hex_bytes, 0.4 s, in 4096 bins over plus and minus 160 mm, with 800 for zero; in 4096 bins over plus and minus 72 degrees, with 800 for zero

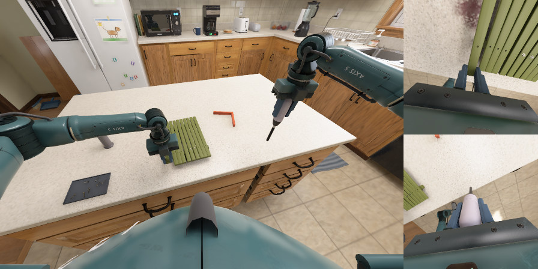R 293 295 408, 0 100 1, 100 0 3, 33. L -145 481 329, 2 100 -6, 95 0 30, 17. Base. Head 0 45. Camera 548, 0 71 71, 100 0 0

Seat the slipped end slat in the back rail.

800800800800800800FF380584486F800800800FFF800800800800800
